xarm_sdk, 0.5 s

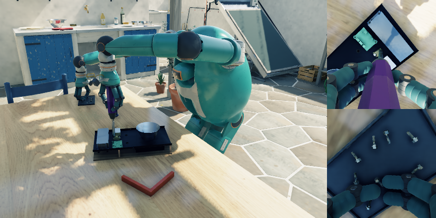R 530 -500 2, 0 0 -100, 81 58 0, 2, tips 0 -10 130, 12 9 131, -12 9 131. L 569 106 190, -1 1 -100, 42 -91 -1, 23, tips 0 20 145, 12 -20 146, -12 -20 146. Base. Camera 892 1031 590, -48 -78 -39, -86 52 1
right.set_servo_cartesian([530.0, -499.6, 2.5, 179.9, -0.2, 125.8])
right.set_gripper_position(14)
right.move_thumb(0.0, -10.0, 129.5)
right.move_index(11.5, 9.2, 130.6)
right.move_middle(-11.5, 9.3, 130.7)
left.set_servo_cartesian([568.9, 105.9, 189.6, -179.3, 0.2, 25.2])
left.set_gripper_position(152)
left.move_thumb(0.0, 19.8, 145.0)
left.move_index(11.5, -20.2, 146.1)
left.move_middle(-11.5, -19.6, 146.0)
base.move(0.0, 0.0, 0.0)

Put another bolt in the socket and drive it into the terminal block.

right.set_servo_cartesian([530.0, -499.7, 5.4, 179.9, -0.2, 125.7])
right.set_gripper_position(0)
right.move_thumb(0.0, -3.3, 127.5)
right.move_index(11.5, 2.6, 128.7)
right.move_middle(-11.5, 2.7, 128.7)
left.set_servo_cartesian([569.1, 105.9, 188.2, -179.3, 0.1, 25.2])
left.set_gripper_position(52)
left.move_thumb(0.0, 5.8, 139.9)
left.move_index(11.5, -9.2, 142.2)
left.move_middle(-11.5, -9.6, 143.0)
